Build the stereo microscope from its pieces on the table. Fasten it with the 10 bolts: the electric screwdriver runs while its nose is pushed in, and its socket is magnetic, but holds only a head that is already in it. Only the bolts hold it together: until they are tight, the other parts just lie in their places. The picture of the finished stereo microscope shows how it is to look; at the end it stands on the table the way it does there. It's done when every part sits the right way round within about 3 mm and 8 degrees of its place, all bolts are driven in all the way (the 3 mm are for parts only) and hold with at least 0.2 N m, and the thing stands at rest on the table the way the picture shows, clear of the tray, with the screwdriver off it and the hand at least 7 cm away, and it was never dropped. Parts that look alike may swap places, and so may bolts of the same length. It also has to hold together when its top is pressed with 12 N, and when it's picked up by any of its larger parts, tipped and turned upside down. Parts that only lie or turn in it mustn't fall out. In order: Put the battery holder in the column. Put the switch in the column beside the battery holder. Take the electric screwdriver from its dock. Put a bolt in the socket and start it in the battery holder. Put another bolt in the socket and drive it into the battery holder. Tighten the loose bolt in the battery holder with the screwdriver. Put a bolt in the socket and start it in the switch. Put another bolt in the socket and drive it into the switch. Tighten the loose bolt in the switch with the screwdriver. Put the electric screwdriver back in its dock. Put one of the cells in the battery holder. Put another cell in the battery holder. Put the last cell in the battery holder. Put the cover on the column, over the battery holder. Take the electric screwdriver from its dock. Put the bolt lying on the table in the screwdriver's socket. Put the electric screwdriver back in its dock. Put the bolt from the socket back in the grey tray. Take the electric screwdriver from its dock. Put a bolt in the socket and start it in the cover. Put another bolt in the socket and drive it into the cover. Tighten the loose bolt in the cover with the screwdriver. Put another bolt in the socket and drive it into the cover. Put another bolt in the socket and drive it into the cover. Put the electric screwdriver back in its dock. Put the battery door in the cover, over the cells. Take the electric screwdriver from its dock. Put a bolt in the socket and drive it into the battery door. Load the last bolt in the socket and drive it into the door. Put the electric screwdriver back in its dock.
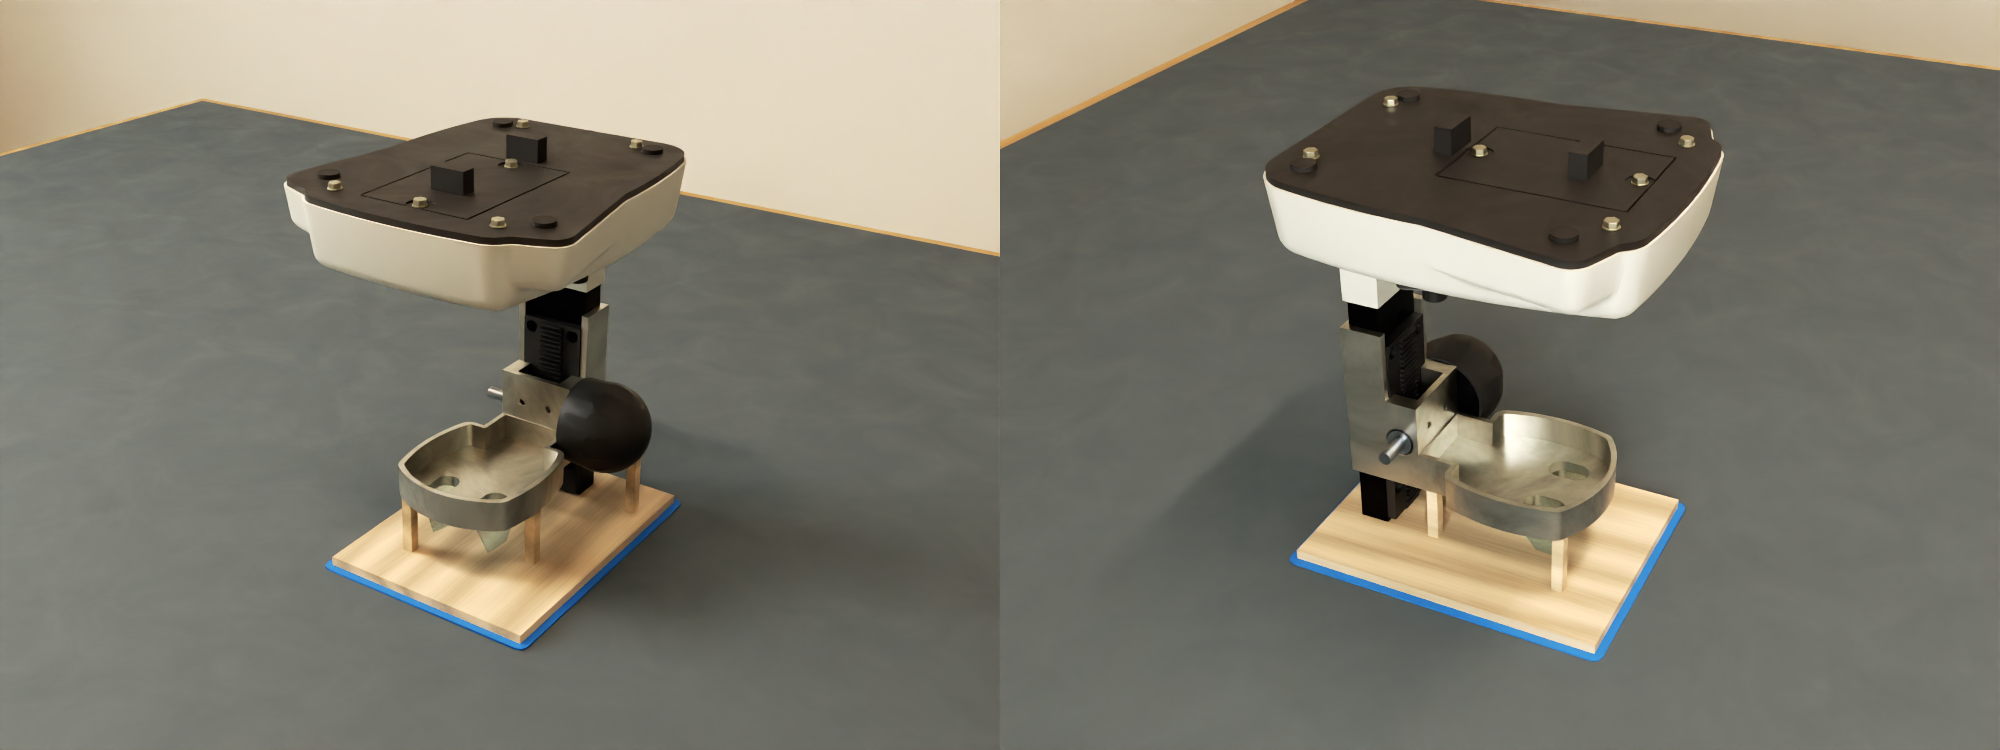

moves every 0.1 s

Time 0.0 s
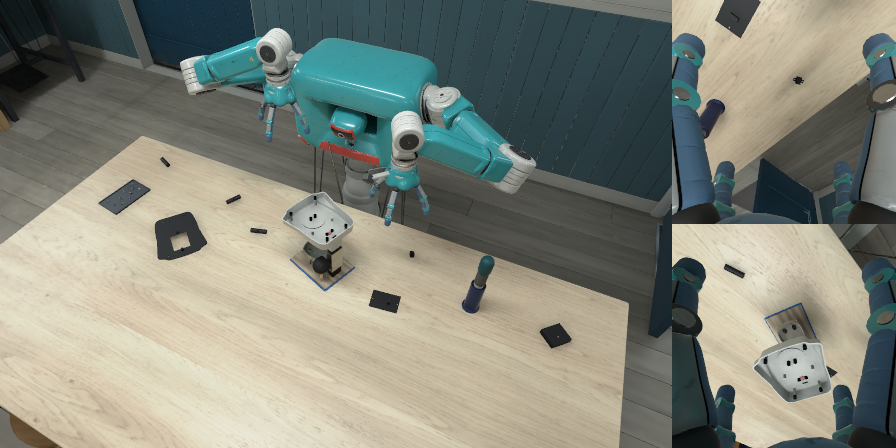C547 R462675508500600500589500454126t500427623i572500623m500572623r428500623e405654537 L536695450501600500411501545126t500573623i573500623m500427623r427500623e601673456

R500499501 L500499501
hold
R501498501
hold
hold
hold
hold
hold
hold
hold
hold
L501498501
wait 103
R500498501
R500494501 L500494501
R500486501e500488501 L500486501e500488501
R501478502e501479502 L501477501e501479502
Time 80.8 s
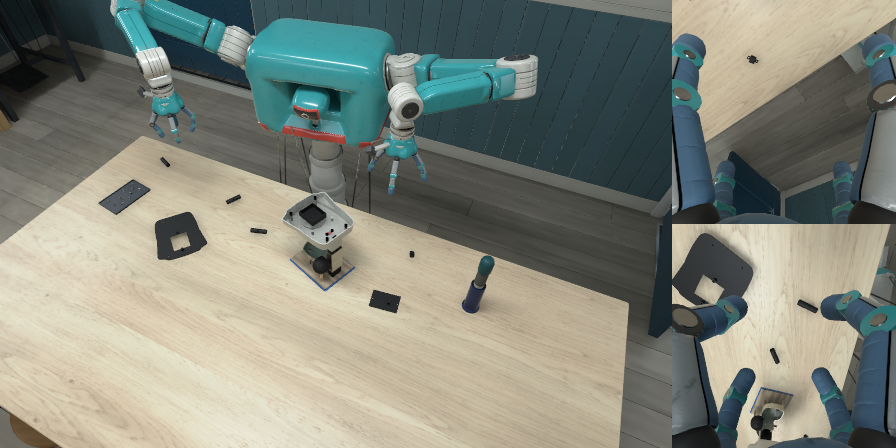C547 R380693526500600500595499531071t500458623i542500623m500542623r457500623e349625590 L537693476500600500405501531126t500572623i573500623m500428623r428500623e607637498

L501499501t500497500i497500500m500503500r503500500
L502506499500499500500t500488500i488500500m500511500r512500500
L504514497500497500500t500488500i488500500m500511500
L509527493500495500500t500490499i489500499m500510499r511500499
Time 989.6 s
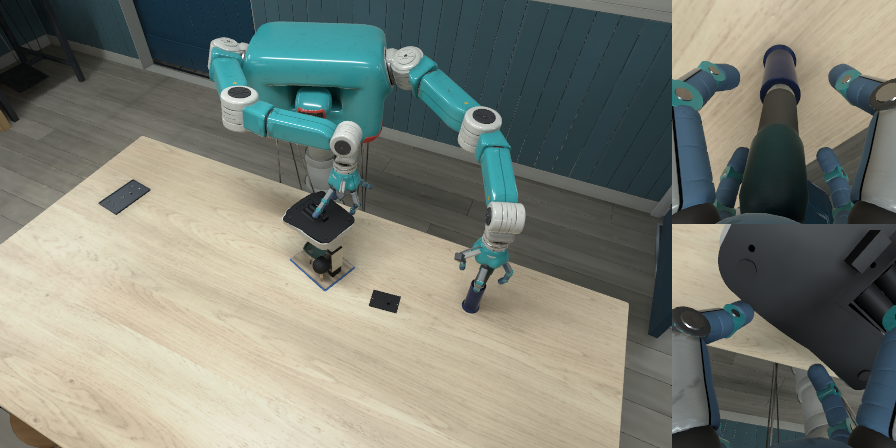C547 R502716470497600497439500579061t500463623i596500609m500537623r404500609e436657499 L589730420500600502410499544083t500549623i548500623m500452623r452500623e590670491

hold
hold
R499498500
hold
R499499500
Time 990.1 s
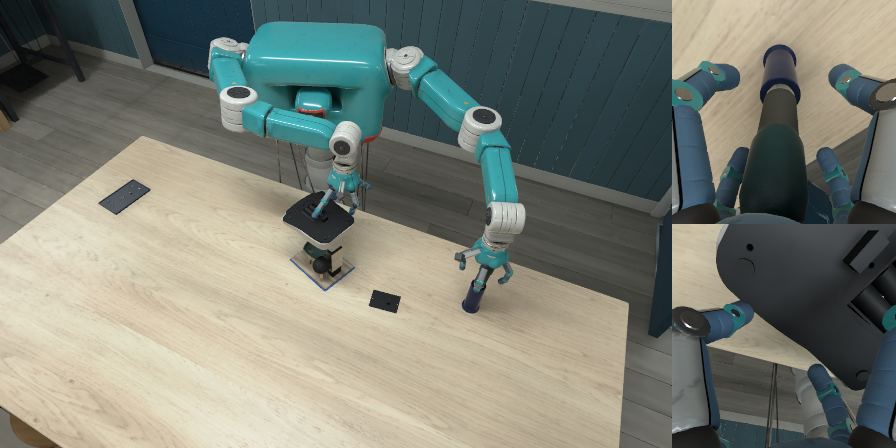C547 R501716470497600497439500579061t500463623i596500609m500537623r404500609e436657499 L589730420500600502410499544083t500549623i548500623m500452623r452500623e590670491

hold
hold
hold
R499499500
hold
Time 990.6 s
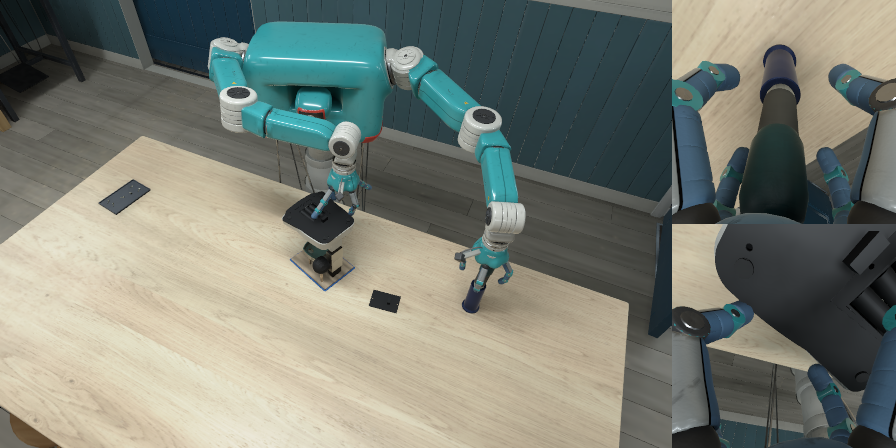C547 R501716470497600497439500579061t500463623i596500609m500537623r404500609e436657499 L589730420500600502410499544083t500549623i548500623m500452623r452500623e590670491

R499499500
R499498500
hold
hold
hold
hold
hold
hold
Rm500501500
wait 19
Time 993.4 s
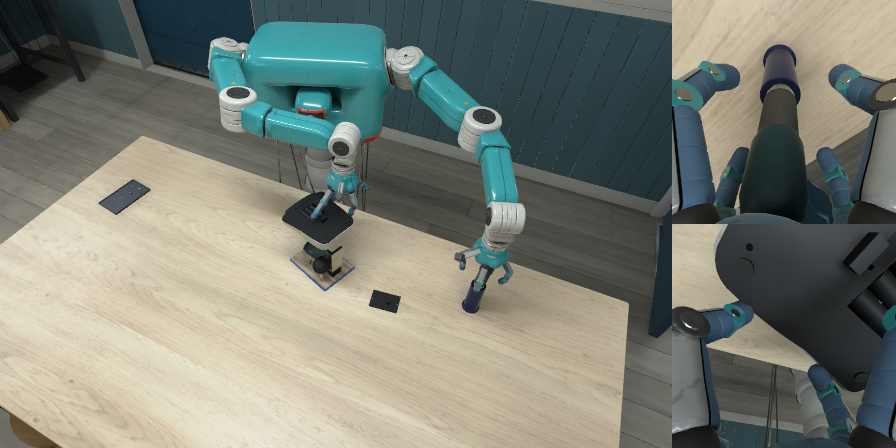C547 R501716469497600497439500579062t500463623i596500609m500538623r404500609e436657499 L589730420500600502410499544083t500549623i548500623m500452623r452500623e590670491

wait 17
Rm500502500
hold
hold
hold
hold
hold
Rm500500499
hold
R500499500500501500500
R500498500500502500500
R499498501m500500501
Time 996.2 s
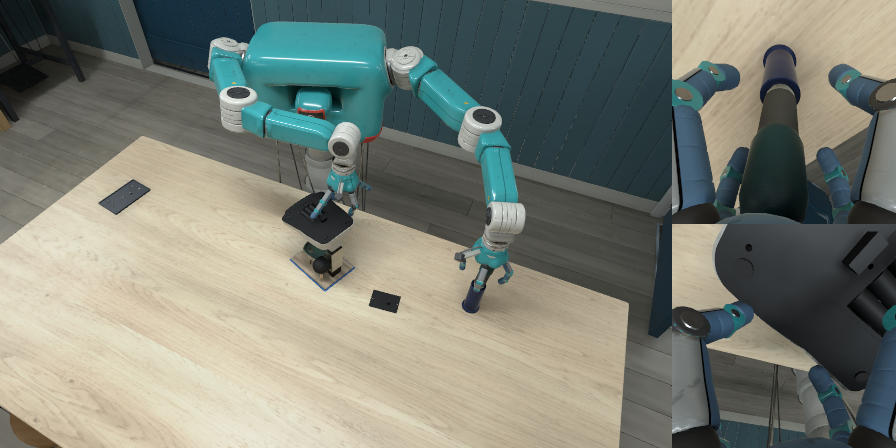C547 R501716469497600498440500580062t500463623i596500609m500538622r404500609e436657499 L589730420500600502410499544083t500549623i548500623m500452623r452500623e590670491

R500498501500501500500
Rm500499501
R500499501499502500500
hold
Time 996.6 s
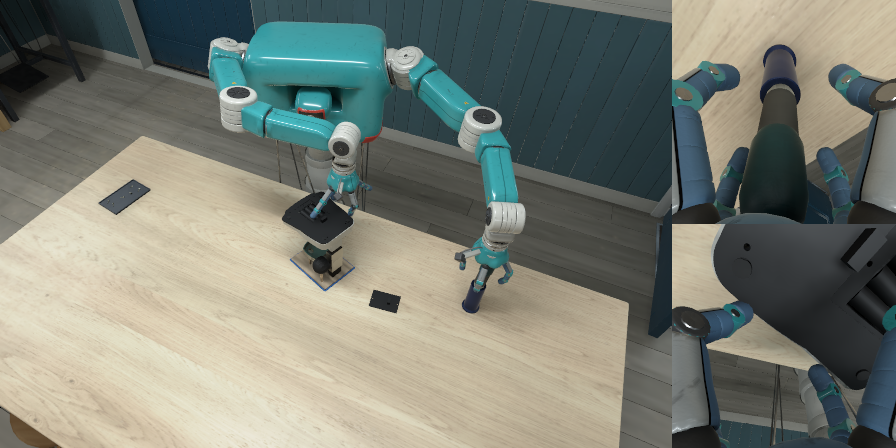C547 R501716469497600497442500581062t500463623i596500609m500538623r404500609e436657499 L589730420500600502410499544083t500549623i548500623m500452623r452500623e590670491

hold
hold
hold
hold
Rt500500499
hold
hold
hold
hold
hold
hold
Rt500500501
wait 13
Rt500500499
hold
hold
hold
hold
hold
hold
Rt500501501
hold
hold
hold
hold
hold
hold
hold
Rt500500499
hold
hold
hold
hold
hold
hold
hold
hold
hold
Rt500500501
hold
hold
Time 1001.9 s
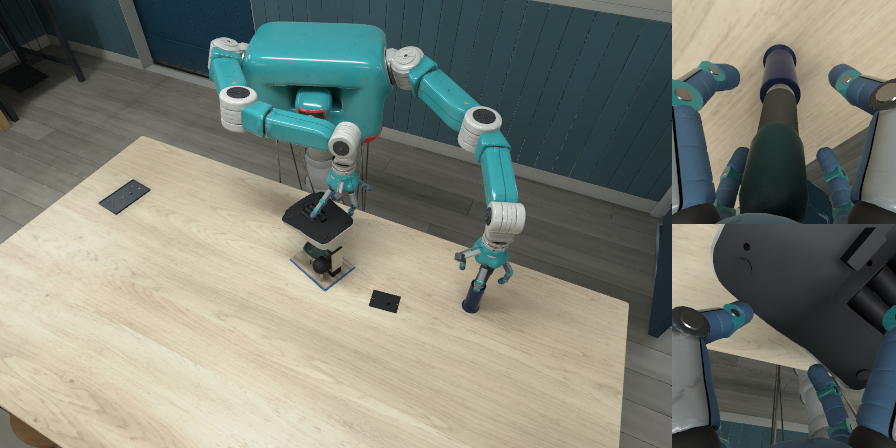C547 R501716469497600497442500582061t500463624i596500609m500537623r404500609e436657499 L589730420500600502410499544083t500549623i548500623m500452623r452500623e590670491

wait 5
Rt500500499
R500498501
R500494502
R500486501
R499480499500500500500
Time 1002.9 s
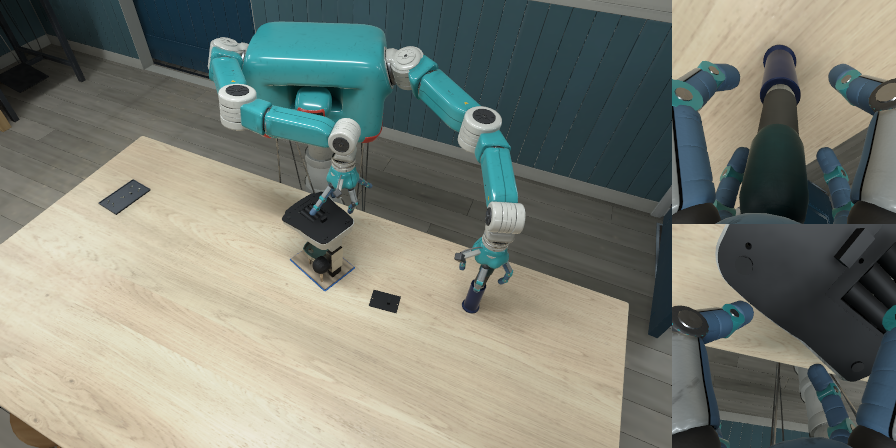C547 R501713469496600497442500582061t500463623i596500609m500537623r404500609e436655499 L589730420500600502410499544083t500549623i548500623m500452623r452500623e590670491

R496479497501499500500
R488482492501497500500
R477490485501495499500
R470496482502494498500
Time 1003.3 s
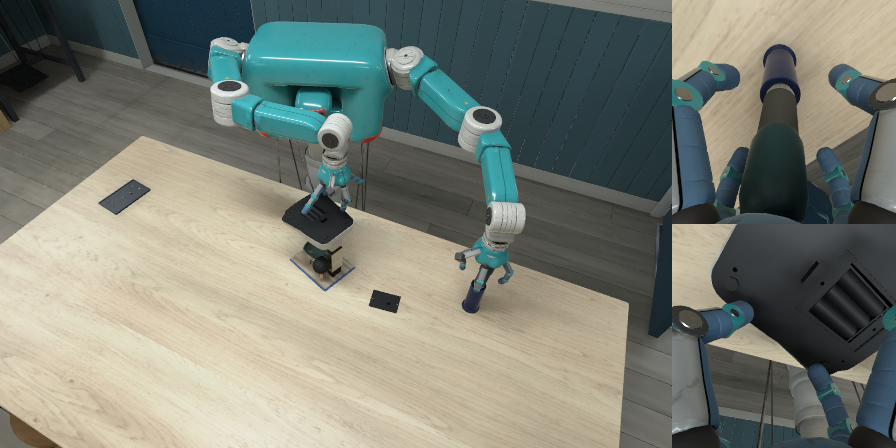C547 R494707464497600499438500578061t500463623i596500609m500537623r404500609e432652498 L589730420500600502410499544083t500549623i548500623m500452623r452500623e590670491

R468498481502493498500
R469498480501493498500
R468497479501493498500
R467497478502493498500
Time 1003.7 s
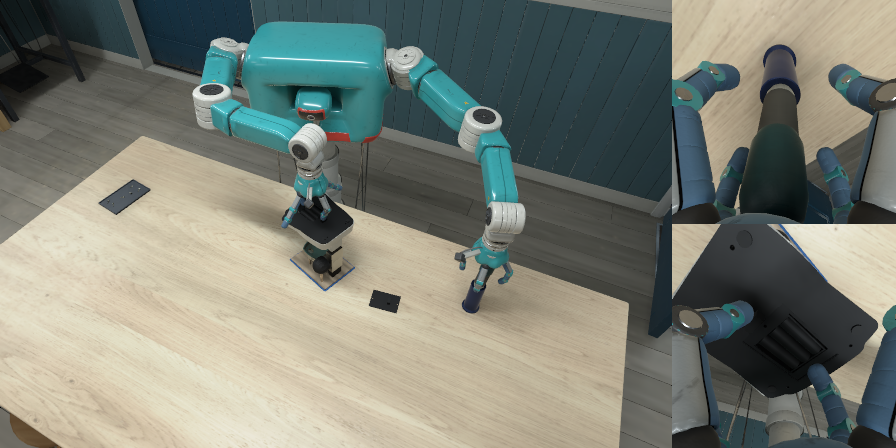C547 R482706456500600500431500572061t500463623i596500609m500537623r404500609e421653496 L589730420500600502410499544083t500549623i548500623m500452623r452500623e590670491

R466499479502493499500
R469501482501493499500
R476504486501495499500
R485509491500497499500
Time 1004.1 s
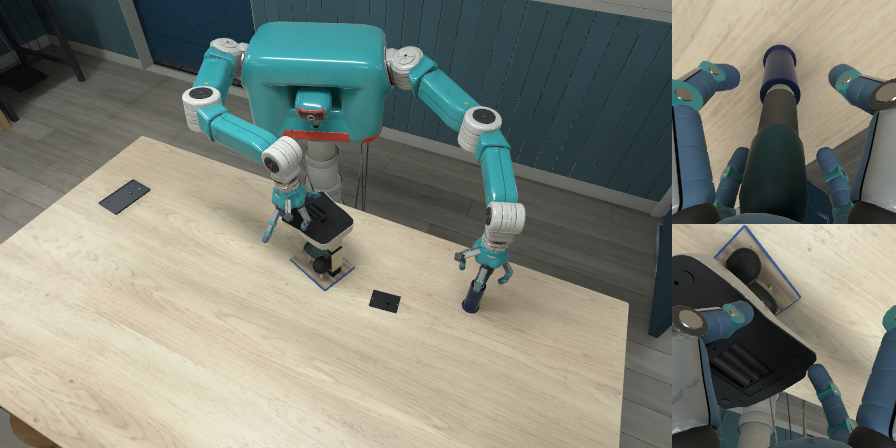C547 R469708448502600503424500565061t500463623i596500609m500537623r404500609e414655496 L589730420500600502410499544083t500549623i548500623m500452623r452500623e590670491

R494513497
R499514501
R501512502500500500500
R501508501
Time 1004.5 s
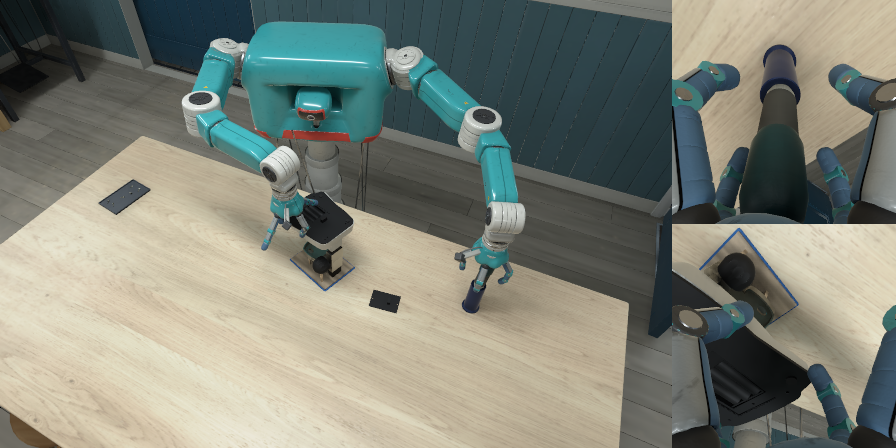C547 R467714447503600503424500564061t500463623i596500609m500537623r404500609e413658496 L589730420500600502410499544083t500549623i548500623m500452623r452500623e590670491

R501506500
R501504501
hold
hold
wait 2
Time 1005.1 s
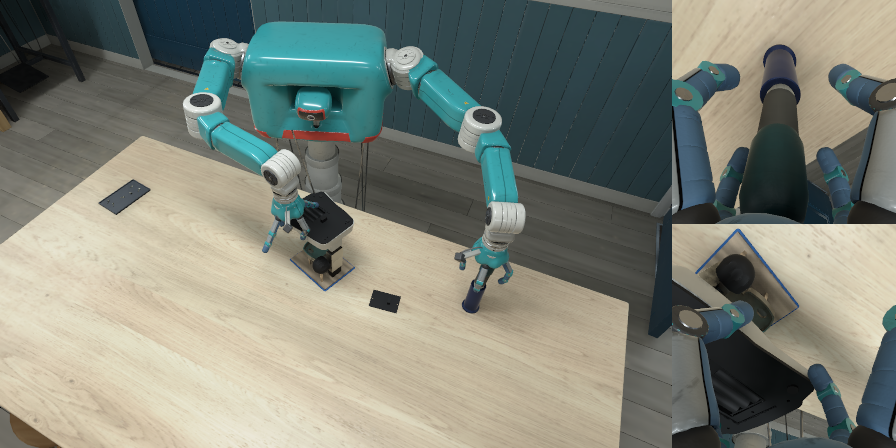C547 R468716447503600503424500564061t500463623i596500609m500537623r404500609e414660496 L589730420500600502410499544083t500549623i548500623m500452623r452500623e590670491

hold
hold
hold
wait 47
R501499502500501500500
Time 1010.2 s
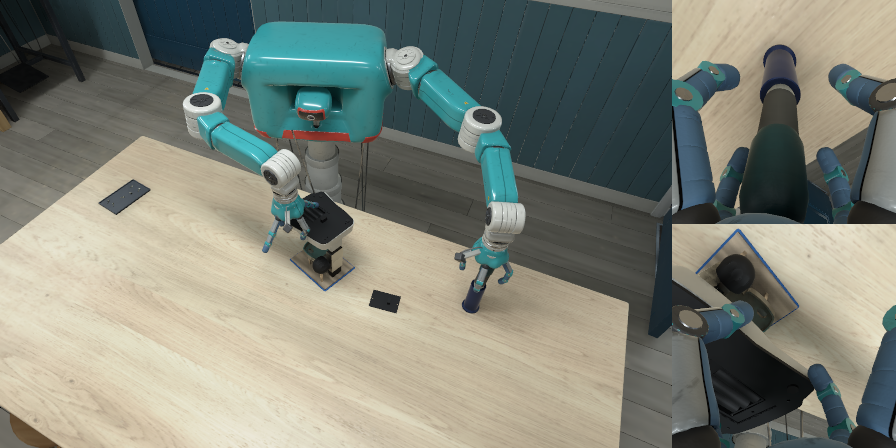C547 R468716447503600503424500565061t500463623i596500609m500537623r404500609e414660496 L589730420500600502410499544083t500549623i548500623m500452623r452500623e590670491

R501499502500502500500
R501499502
R501499502500501500500
hold
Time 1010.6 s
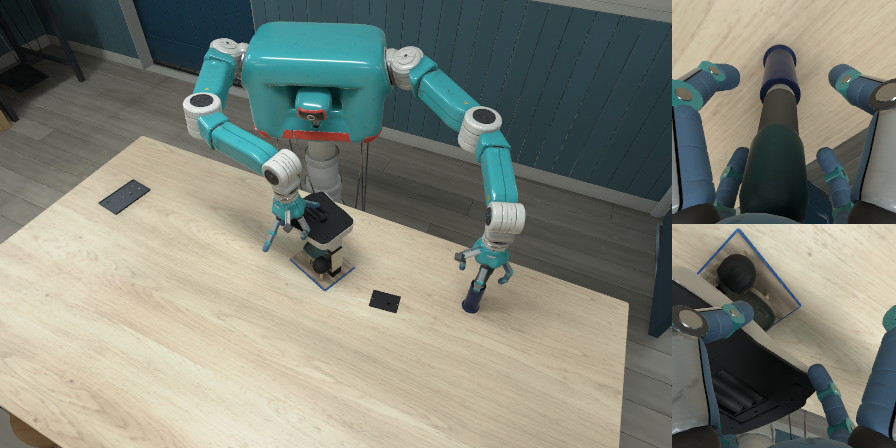C547 R468716448503600503425500566061t500463623i596500609m500537623r404500609e414660496 L589730420500600502410499544083t500549623i548500623m500452623r452500623e590670491

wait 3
R501498501
hold
R501498501
hold
hold
R500499502
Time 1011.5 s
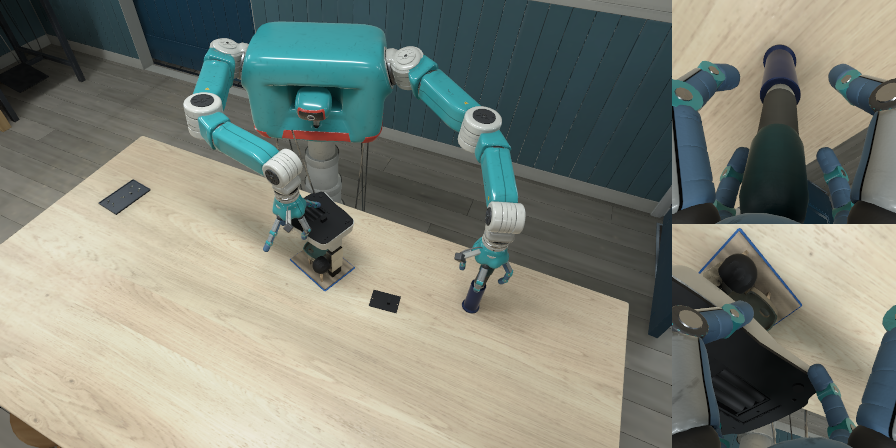C547 R468716448503600503425500566061t500463623i596500609m500537623r404500609e414660496 L589730420500600502410499544083t500549623i548500623m500452623r452500623e590670491

hold
hold
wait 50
R501498501
R501498502
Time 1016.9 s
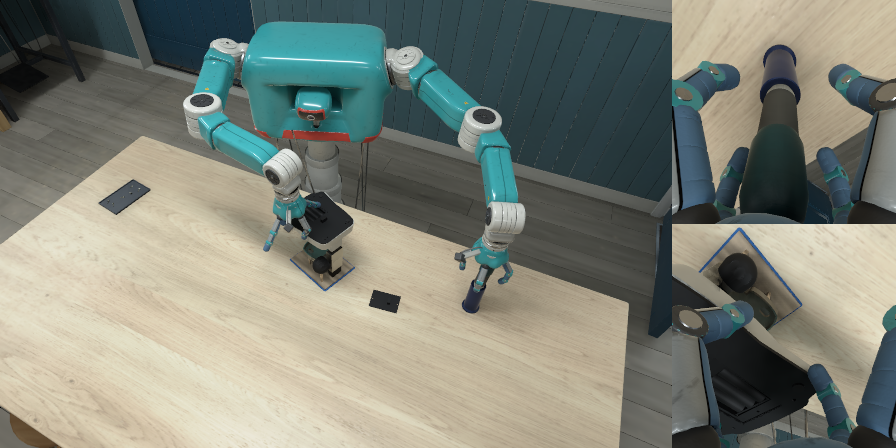C547 R469716448503600503425500566061t500463623i596500609m500537623r404500609e414660496 L589730420500600502410499544083t500549623i548500623m500452623r452500623e590670491

R501498502
R501499502
hold
hold
hold
hold
hold
hold
hold
Rm500501500
hold
hold
hold
hold
hold
hold
hold
hold
hold
hold
hold
hold
hold
Rm500501499
hold
hold
hold
Rm500500501
hold
hold
hold
hold
hold
hold
hold
hold
hold
hold
hold
hold
hold
hold
Rm500499500
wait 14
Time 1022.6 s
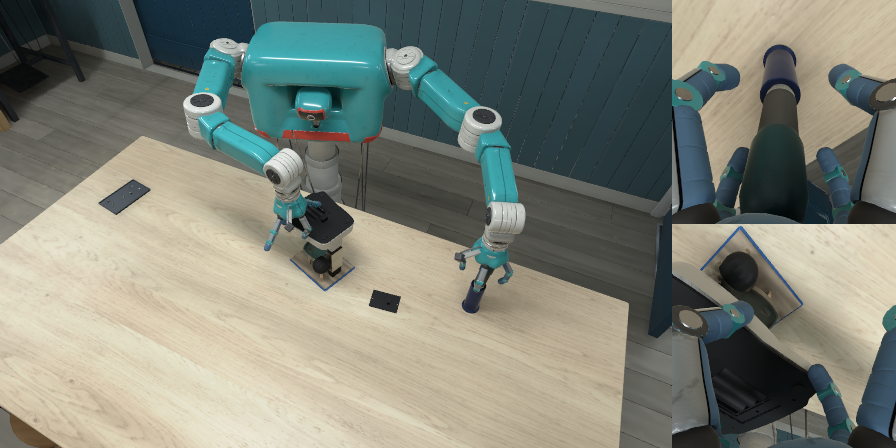C547 R469716448503600503425500566061t500463623i596500609m500537623r404500609e414660496 L589730420500600502410499544083t500549623i548500623m500452623r452500623e590670491

R500498501
R499496500
R499489500
R499482500
R502479503
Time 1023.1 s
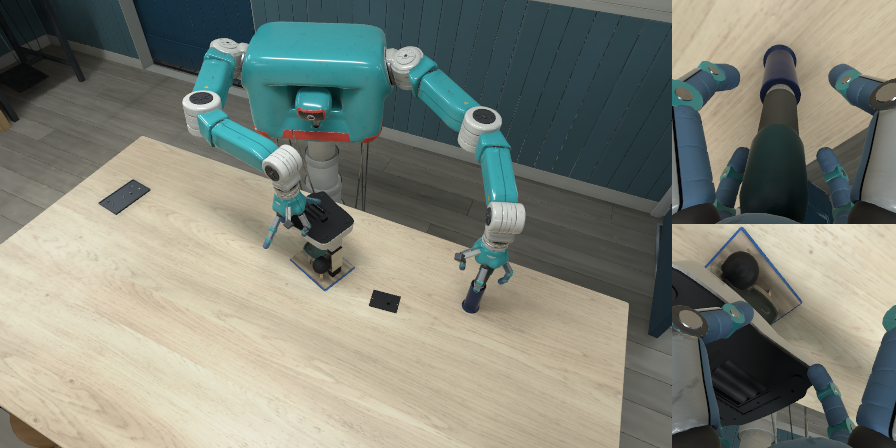C547 R468712448503600503425500566061t500463623i596500609m500537623r404500609e414658496 L589730420500600502410499544083t500549623i548500623m500452623r452500623e590670491

R507480506500501501500m500501500
R518486512499504501500
R528494518499505501500
R533498521498506502500
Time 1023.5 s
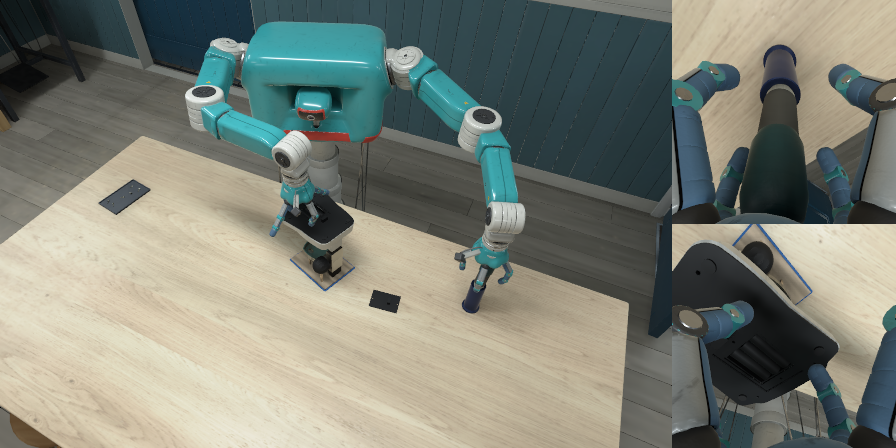C547 R476707452502600502428500569061t500463623i596500609m500537623r404500609e417654496 L589730420500600502410499544083t500549623i548500623m500452623r452500623e590670491

R535499522498507502500
R535498522498507502500
R534498522499506502500
R533498522499506502500
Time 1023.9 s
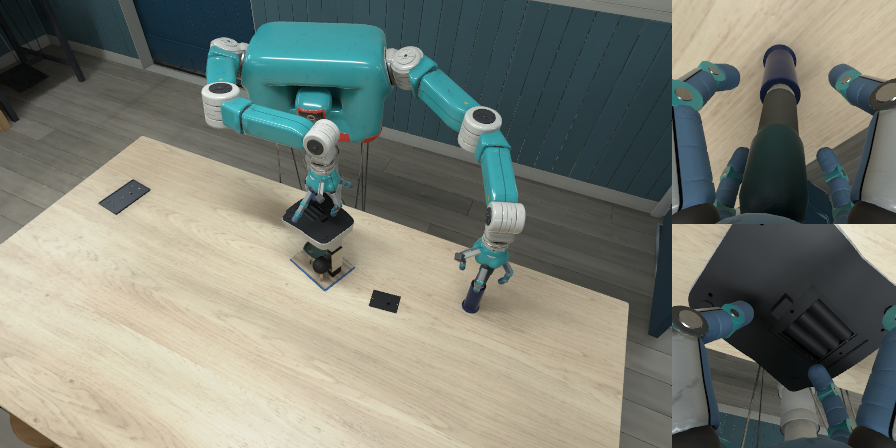C547 R490707462499600500435499576061t500463623i596500609m500538623r404500609e428653497 L589730420500600502410499544083t500549623i548500623m500452623r452500623e590670491

R532498522498506502500
R526501518498506501500
R520506514499504501500
R511511508500502500500
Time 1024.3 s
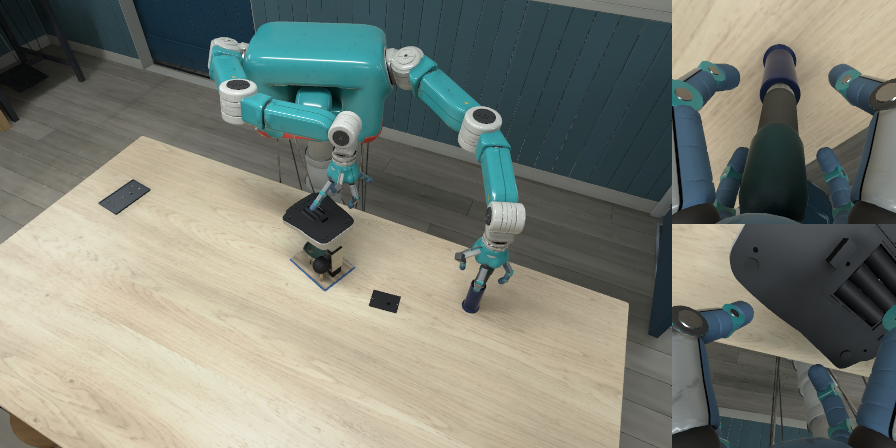C547 R502708469496600498442500581061t500463623i596500609m500538623r404500609e438653500 L589729420500600502410499544083t500549623i548500623m500452623r452500623e590670491

R504515502
R500514500
R499510500
R500506500
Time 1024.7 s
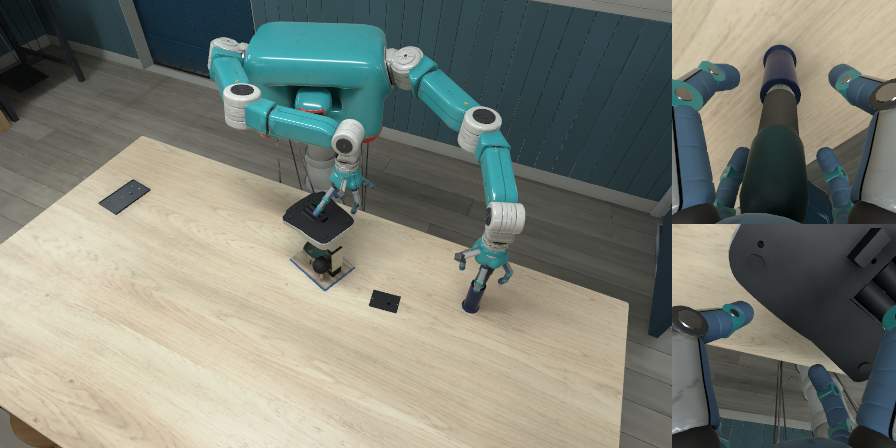C547 R503714469496600498442500582061t500463623i596500609m500538623r404500609e438656500 L589730419500600502410499544083t500549623i548500623m500452623r452500623e590670491

R500505500
R500502501
hold
hold
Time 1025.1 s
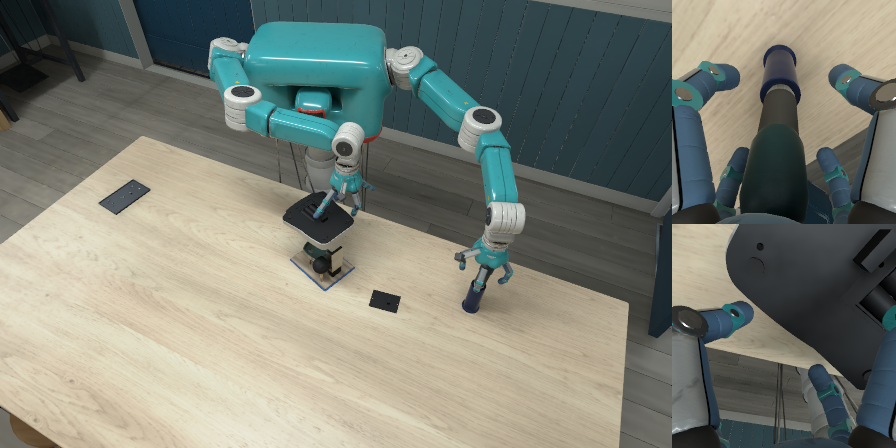C547 R503716469496600498442500582061t500463623i596500609m500538623r404500609e438657500 L589730420500600502410499544083t500549623i548500623m500452623r452500623e590670491

hold
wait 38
R499498501
hold
R499499500
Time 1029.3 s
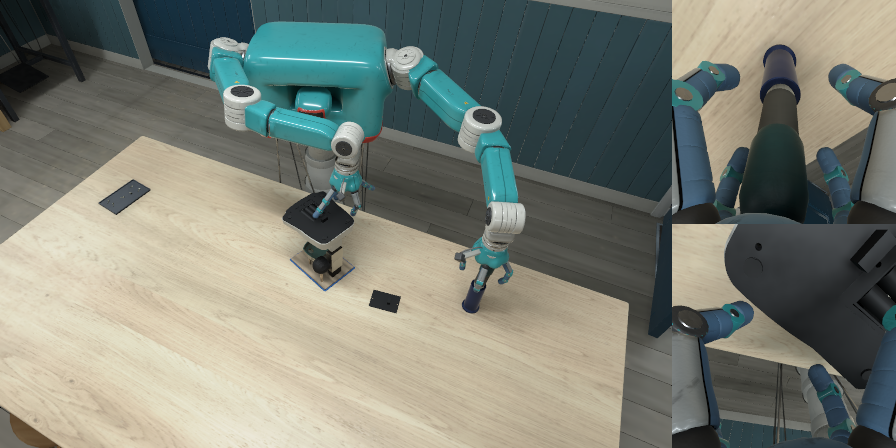C547 R503716469497600498442500582061t500463623i596500609m500538623r404500609e438657499 L589730420500600502410499544083t500549623i548500623m500452623r452500623e590670491

R499499500
R499499500
R499499500
hold
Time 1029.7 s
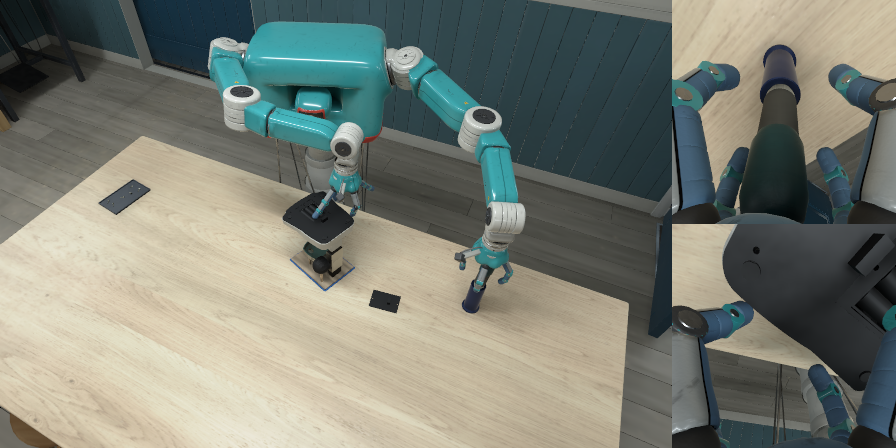C547 R502716469497600498442500582061t500463623i596500609m500538623r404500609e438657499 L589730420500600502410499544083t500549623i548500623m500452623r452500623e590670491

hold
R499499501
R499499500
R499499500
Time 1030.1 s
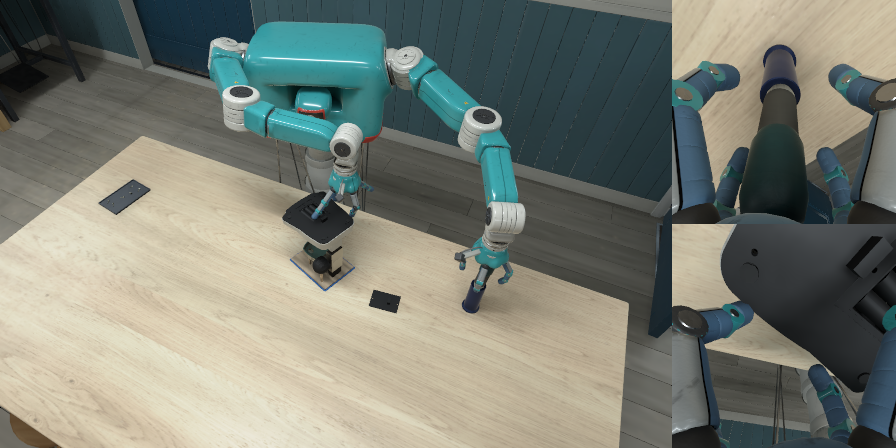C547 R502716468497600498442500582061t500463623i596500609m500538623r404500609e438657499 L589730420500600502410499544083t500549623i548500623m500452623r452500623e590670491

R499499500
hold
R499498500
R499498501t500500501
R498498500
R498499500
R500499501
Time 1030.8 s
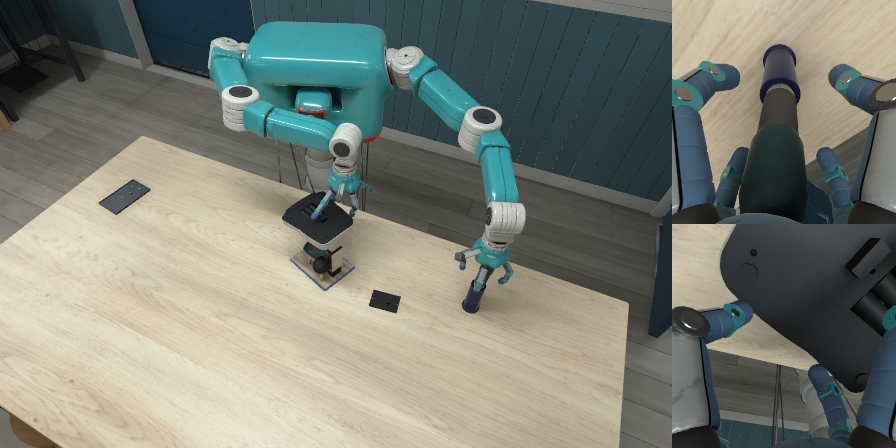C547 R501716468497600498442500581062t500463624i596500609m500538623r404500609e437657499 L589730420500600502410499544083t500549623i548500623m500452623r452500623e590670491

hold
hold
hold
hold
Rt500500499
hold
hold
hold
hold
hold
hold
hold
hold
Rt500501501
hold
hold
hold
hold
hold
hold
Rt500500499
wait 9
Rt500499501
hold
hold
hold
hold
hold
hold
hold
Rt500500499
hold
hold
hold
hold
hold
Rt500501500
hold
hold
Rt500500501
hold
hold
hold
hold
R501498501
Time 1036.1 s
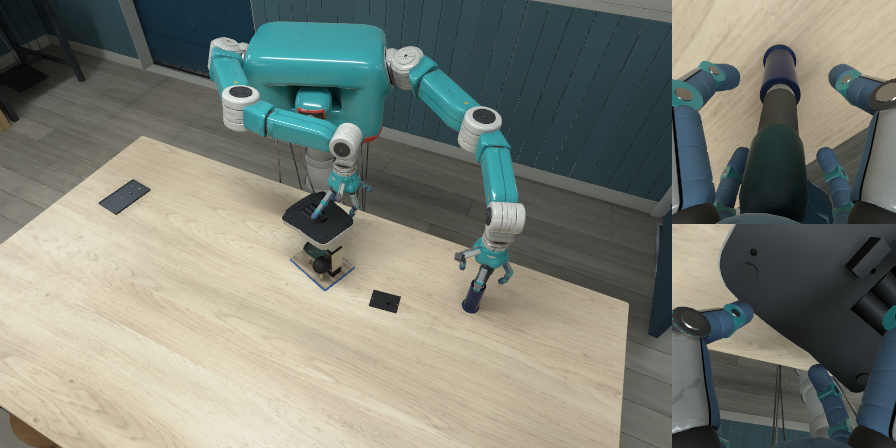C547 R501716468497600498442500582062t500463624i596500609m500538623r404500609e437657499 L589730420500600502410499544083t500549623i548500623m500452623r452500623e590670491

R501495502
R501487502
R500479502
R496476502499503500500
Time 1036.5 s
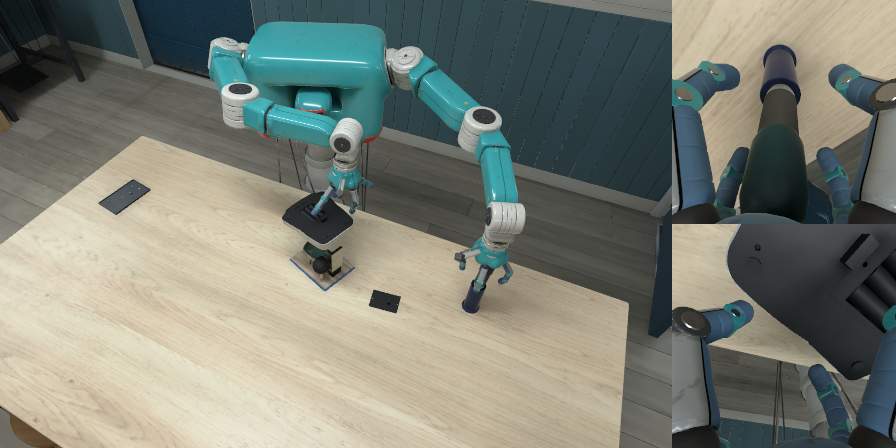C547 R502711469497600498442500582062t500463624i596500609m500538623r404500609e437654499 L589730420500600502410499544083t500549623i548500623m500452623r452500623e590670491

R489477505499507500500
R474482510500515500500
R459487514500524499500
R450490516500529499500
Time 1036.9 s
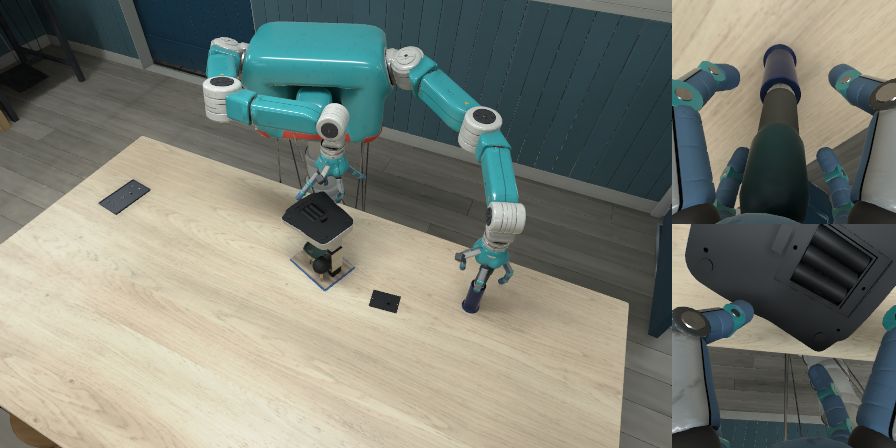C547 R491704472497600497462501592062t500463624i596500609m500538623r404500609e424649497 L589730420500600502410499544083t500549623i548500623m500452623r452500623e590670491

R448491517500531499500
R448493519500532499500
R448495520500532499500
R447494520500532499500
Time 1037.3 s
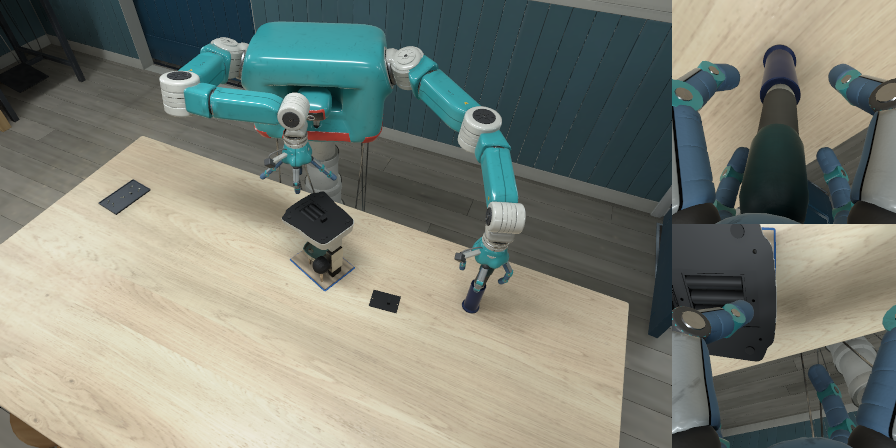C547 R468701480498600498508502600062t500463624i596500609m500538623r404500609e399645499 L589730420500600502410499544083t500549623i548500623m500452623r452500623e590670491

R446493520500532500500
R447493520501532500500
R448494520501532499500
R448493520500533499500
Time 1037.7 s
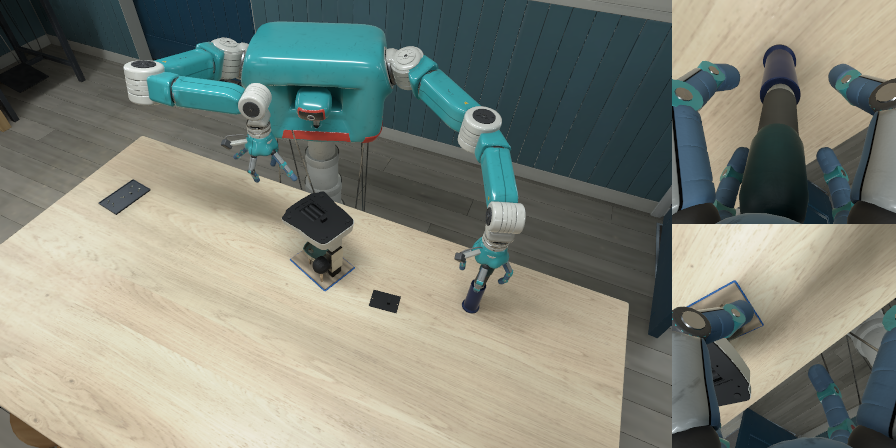C547 R448699487498600499548502588062t500463624i596500609m500538623r404500609e376642508 L589730420500600502410499544083t500549623i548500623m500452623r452500623e590670491

R447492520500532500500
R447493520501532500500
R446495520501532500500
R448495519500532500500
